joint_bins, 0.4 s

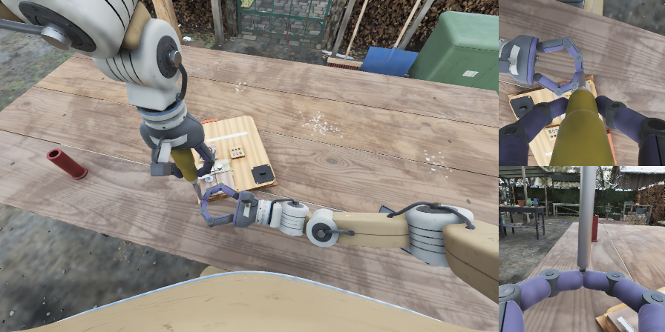R joints 37 17 -97 82 17 17 130, 308 124 99, 20 98 0, 98 -20 0, 0, tips 0 -6 129, 0 7 130. L joints 123 12 -107 117 -67 24 109, 307 118 241, -2 1 -100, -6 100 1, 22, tips 0 20 146, 0 -19 146. Torso joints 502. Base. Head 0 57. Camera 91 0 597, 54 0 -84, 0 -100 0

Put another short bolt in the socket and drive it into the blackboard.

128 128 128 129 128 127 128 0 128 128 128 128 128 128 126 129 130 128 127 127 176 14 128 128 128 128 128 128 127 128 128 128 128 128
